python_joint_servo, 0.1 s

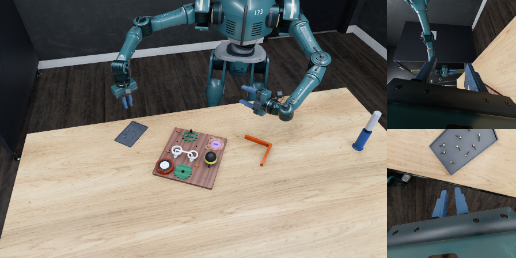R joints 81 62 -89 62 -89 81 -48, 512 -512 103, 2 2 -100, 74 -67 0, 16. L joints 75 26 -94 58 -10 87 -25, 470 32 198, -52 -85 -8, 18 -1 -98, 62. Torso joints 361. Base. Camera 1534 -17 1044, -69 -12 -72, -16 99 -1
right.servo_j([1.418, 1.083, -1.547, 1.075, -1.561, 1.418, -0.843])
right.gripper.move(0.016)
left.servo_j([1.311, 0.460, -1.646, 1.013, -0.170, 1.519, -0.440])
left.gripper.move(0.062)
torso.move(0.361)
base.move(0.000, 0.000, 0.000)

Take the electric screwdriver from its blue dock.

left.servo_j([1.397, 0.572, -1.718, 1.096, -0.196, 1.490, -0.191])
